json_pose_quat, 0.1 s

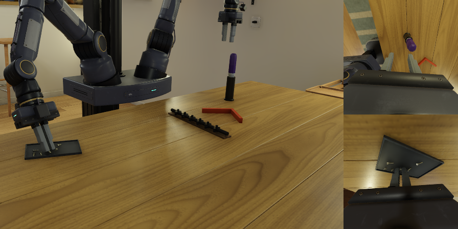R 441 -590 18, 50 6 -87, -11 99 0, 6. L 372 337 283, -1 -1 -100, 98 -18 -1, 38. Base. Camera 1264 -976 397, -65 70 -30, 72 69 5
{"right": {"position": [0.441, -0.590, 0.018], "rotation": [0.259, -0.052, 0.964, 0.016], "gripper": 0.006}, "left": {"position": [0.372, 0.337, 0.283], "rotation": [0.000, -0.768, -0.641, 0.006], "gripper": 0.038}, "base": [0.000, 0.000, 0.000]}

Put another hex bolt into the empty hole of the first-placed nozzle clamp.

{"right": {"position": [0.441, -0.589, 0.022], "gripper": 0.000}}
